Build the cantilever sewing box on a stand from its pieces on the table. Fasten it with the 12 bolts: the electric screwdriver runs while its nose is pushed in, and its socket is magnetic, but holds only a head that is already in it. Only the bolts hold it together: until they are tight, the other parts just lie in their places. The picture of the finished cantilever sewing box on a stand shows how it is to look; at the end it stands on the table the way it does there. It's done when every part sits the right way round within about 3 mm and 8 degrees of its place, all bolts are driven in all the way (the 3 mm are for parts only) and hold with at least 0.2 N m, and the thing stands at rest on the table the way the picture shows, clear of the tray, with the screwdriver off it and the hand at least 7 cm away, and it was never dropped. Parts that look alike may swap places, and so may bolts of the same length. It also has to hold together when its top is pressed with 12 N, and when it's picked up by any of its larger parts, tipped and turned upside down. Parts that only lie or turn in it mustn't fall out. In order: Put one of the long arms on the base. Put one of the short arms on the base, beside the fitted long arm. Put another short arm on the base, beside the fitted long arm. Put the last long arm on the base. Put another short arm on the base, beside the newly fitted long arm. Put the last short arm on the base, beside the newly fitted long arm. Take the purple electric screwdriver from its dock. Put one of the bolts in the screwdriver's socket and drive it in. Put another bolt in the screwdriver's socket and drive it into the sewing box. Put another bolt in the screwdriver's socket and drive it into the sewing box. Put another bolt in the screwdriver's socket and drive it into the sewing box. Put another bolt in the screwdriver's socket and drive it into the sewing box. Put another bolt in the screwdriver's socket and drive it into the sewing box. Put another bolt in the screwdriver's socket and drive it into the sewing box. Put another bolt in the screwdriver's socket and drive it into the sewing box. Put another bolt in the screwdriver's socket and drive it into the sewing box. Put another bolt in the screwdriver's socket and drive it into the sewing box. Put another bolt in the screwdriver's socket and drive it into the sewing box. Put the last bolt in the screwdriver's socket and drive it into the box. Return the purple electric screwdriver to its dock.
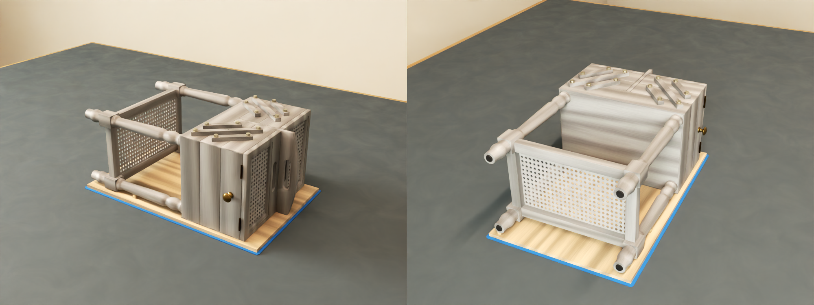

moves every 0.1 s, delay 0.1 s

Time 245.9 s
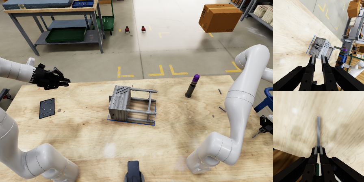C551 R691699336500600500452500588005e628595375 L408633372562570534561429534016e401531298

R480481504500488502500
R469482505501482503500
R461484508501476505500e473477501
R455486509500472506500
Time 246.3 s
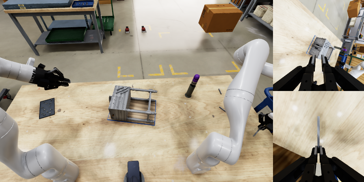C551 R683692338497600501438498578005e622587375 L408633372562570534561429534016e401531298

R453486508501471506500
R452487507502471506500
R452487507502471506500
R451488508503471506500e467475492
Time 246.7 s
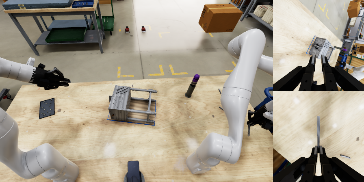C551 R664686341489599500412491546005e608576374 L408633372562570534561429534016e401531298

R451488507504471506500
R452488507504471506500
R453488509504471506500
R453488510505471507500
